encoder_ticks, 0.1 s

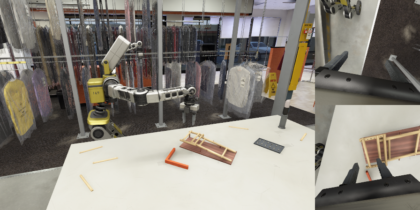R joints 88 59 -81 56 85 -96 -46, 504 -507 153, 0 0 -100, 68 -74 0, 52. L joints -7 129 24 79 127 -108 6, 361 439 416, 0 0 -100, -1 100 0, 110. Torso joints 342. Base. Camera 69 -1430 630, 23 91 -34, 97 -25 -2
3052,2724,1130,2686,3011,955,1521,52,1969,3510,2316,2947,3492,815,2119,110,342,0,0,2048

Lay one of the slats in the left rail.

3028,2730,1131,2697,3013,976,1526,28,1969,3510,2316,2947,3492,815,2119,110,342,0,0,2048
